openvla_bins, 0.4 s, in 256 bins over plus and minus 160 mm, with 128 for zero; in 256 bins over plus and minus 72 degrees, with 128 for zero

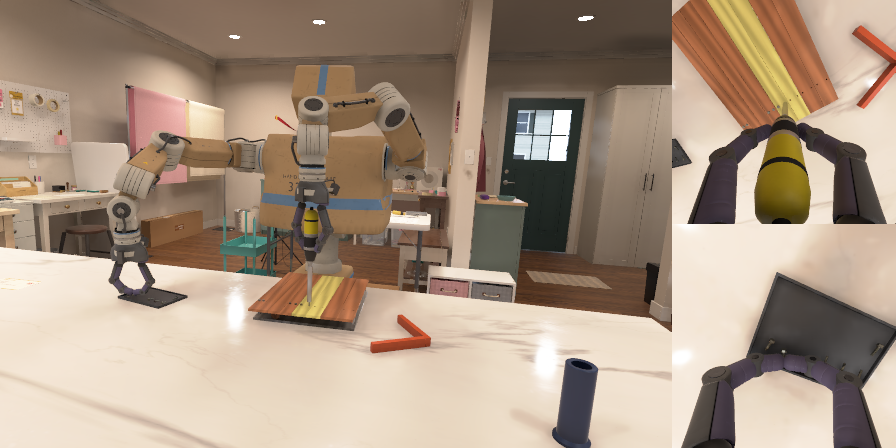R -526 187 1053, -3 97 26, 100 5 -8, 0, tips 0 -7 129, 0 7 130. L -58 48 924, -3 98 19, 77 14 -62, 25, tips 0 21 145, 0 -20 146. Base. Camera 378, 4 -99 -16

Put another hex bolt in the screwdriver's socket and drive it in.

128 128 128 128 128 128 0 128 128 128 128 128 128 128 133 129 128 128 128 20 128 128 128 128 128 128 128 128 128
